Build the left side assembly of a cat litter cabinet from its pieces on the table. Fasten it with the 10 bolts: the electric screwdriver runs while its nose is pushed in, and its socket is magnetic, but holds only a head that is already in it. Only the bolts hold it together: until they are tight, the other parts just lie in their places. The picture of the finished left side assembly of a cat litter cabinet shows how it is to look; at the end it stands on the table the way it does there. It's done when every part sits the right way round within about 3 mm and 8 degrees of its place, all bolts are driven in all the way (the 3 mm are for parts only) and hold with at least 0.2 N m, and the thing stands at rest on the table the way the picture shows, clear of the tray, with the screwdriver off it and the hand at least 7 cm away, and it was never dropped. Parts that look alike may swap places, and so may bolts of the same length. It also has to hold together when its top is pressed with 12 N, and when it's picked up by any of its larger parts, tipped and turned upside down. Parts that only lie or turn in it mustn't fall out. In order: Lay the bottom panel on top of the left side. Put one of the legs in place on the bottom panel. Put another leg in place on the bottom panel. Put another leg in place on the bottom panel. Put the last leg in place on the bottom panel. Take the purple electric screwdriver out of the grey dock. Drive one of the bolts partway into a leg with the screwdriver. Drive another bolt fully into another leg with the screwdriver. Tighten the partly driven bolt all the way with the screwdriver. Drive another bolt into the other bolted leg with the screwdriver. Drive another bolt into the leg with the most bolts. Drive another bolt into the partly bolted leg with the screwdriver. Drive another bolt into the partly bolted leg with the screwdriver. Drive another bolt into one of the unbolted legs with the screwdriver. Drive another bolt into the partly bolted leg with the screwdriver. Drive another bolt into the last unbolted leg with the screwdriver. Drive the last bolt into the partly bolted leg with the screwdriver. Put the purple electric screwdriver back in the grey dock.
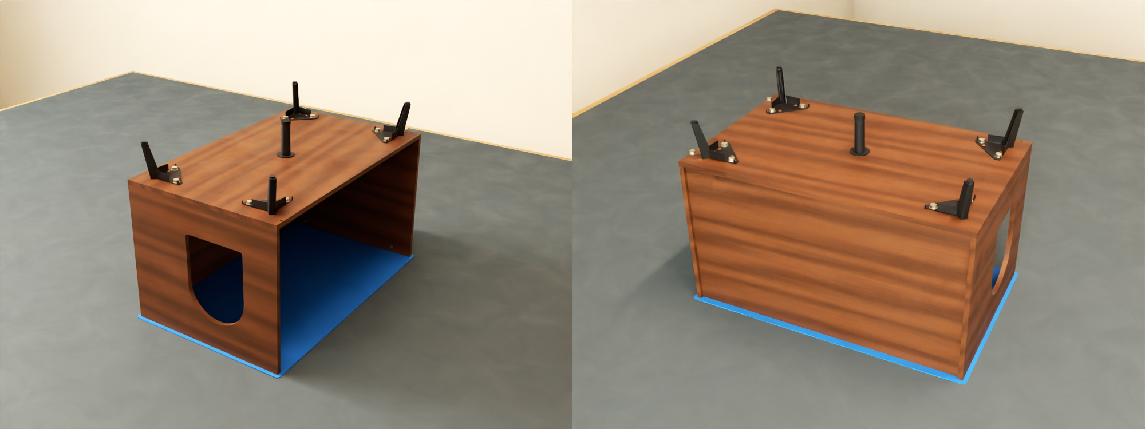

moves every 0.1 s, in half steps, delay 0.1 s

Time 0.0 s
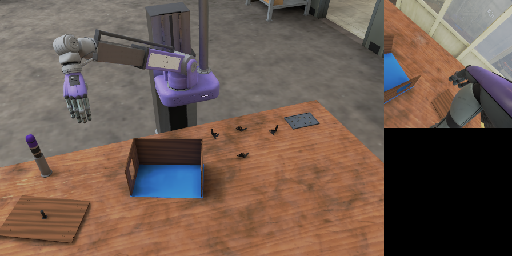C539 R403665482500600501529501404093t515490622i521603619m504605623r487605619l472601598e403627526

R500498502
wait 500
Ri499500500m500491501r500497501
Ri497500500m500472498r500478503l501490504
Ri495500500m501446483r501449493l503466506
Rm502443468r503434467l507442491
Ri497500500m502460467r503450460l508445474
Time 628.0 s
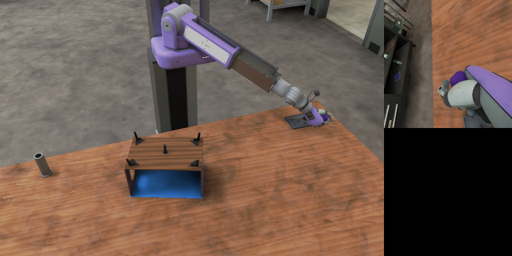C539 R660737552583536543514562423000t536565601i519531574m505529574r492526569l480527569e592696567

R498504500
R496498500
hold
hold
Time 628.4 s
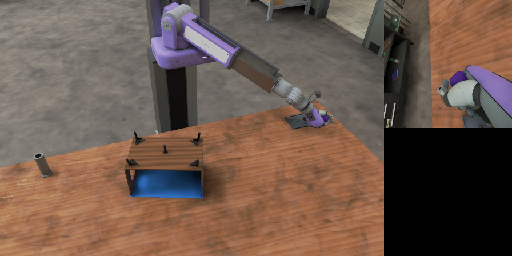C539 R660738552582536544513563424000t537565602i519531574m505529574r492526569l480527569e593696566

hold
hold
Rt498505498m501500499r499503484
hold
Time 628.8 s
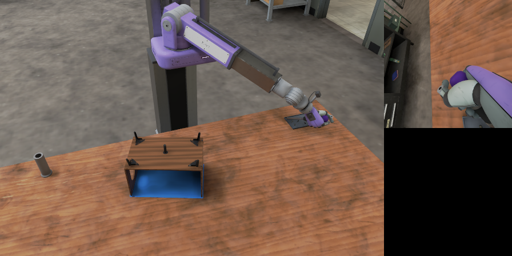C539 R660738552582536544513563423000t537565602i519531574m505529574r492526569l480527569e593696566

hold
hold
hold
Rt497505497
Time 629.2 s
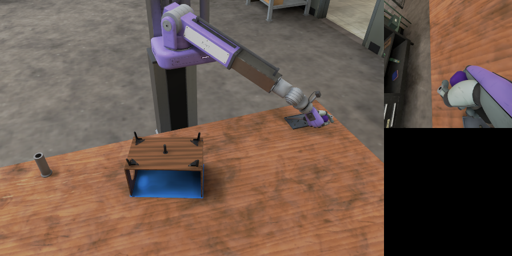C539 R660738552582536544513563423000t537565602i519531574m506529574r491526569l480527569e593696566

R496490502496500498500
R494480502492500492500r500503484
R492476502491500490500
R494484500496500492500m499501499
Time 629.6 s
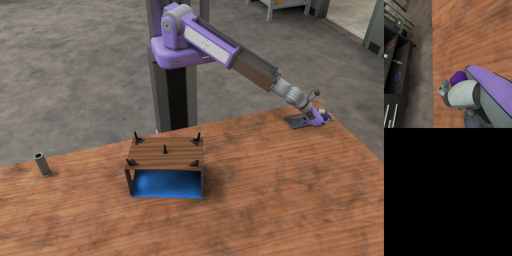C539 R660736552583535543515560421000t536565602i519531574m506529574r492526569l480527569e592695567

R498494500500498496500
R498498502504498498500
R498498502502498498500t498505497m500500499
R496498502
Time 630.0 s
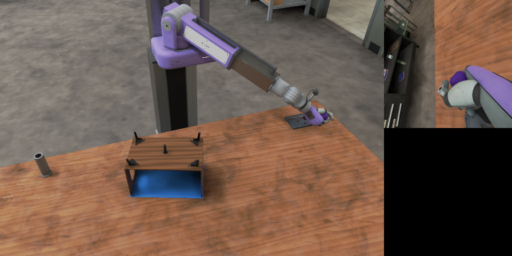C539 R660735552584532544518560422000t536565602i519531574m505529574r492526569l480527569e590696567

R496498502i501499489
R496498504
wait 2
R496500502502500500500
R498506500504500504500
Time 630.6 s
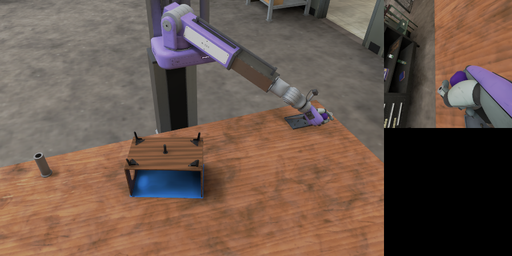C539 R660735553584532544518560422000t536565602i519531574m505529574r492526569l480527569e590696567

R500512498506500506500m501499499
R500512498506500508500
R498508498
hold
